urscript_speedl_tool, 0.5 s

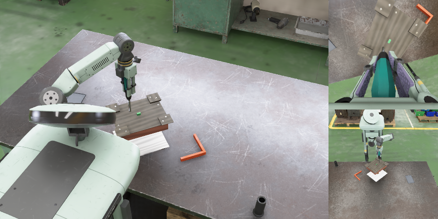R -178 1104 1295, -1 100 -2, 75 -1 -66, 27. Base. Camera 1448, -1 69 73, 100 1 0

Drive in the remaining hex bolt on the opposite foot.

speedl(in_tool([-0.029, -0.098, -0.003, -0.02, 0.01, -2.09]), a=5)
rq_move(254)
set_base([0.000, 0.000, 0.000])
